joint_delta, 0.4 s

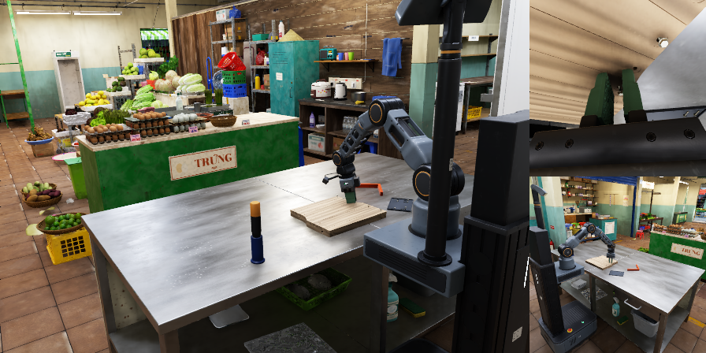R joints 9 47 89 -10 52 139, 540 -103 804, -15 -12 -98, 62 -78 0, 14. Torso joints 455. Base. Camera -700 1111 1415, 81 -51 -28, -54 -84 -4

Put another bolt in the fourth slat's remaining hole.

R539459546549447441512 B500500500
